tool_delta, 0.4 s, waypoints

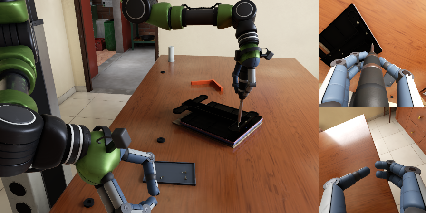R -13 321 325, 73 66 -17, -35 15 -92, 10, tips 0 -14 130, 12 13 131, -12 13 131. L 266 326 808, -3 100 0, 16 1 -99, 19, tips 0 19 145, 12 -19 145, -12 -15 145. Base. Camera 511, -1 42 91, 100 2 0

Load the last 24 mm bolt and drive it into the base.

R500500500500500500499t500501500i500500500m500499500 L500499501500500500485t500468483i500526488m500520491 B500500500
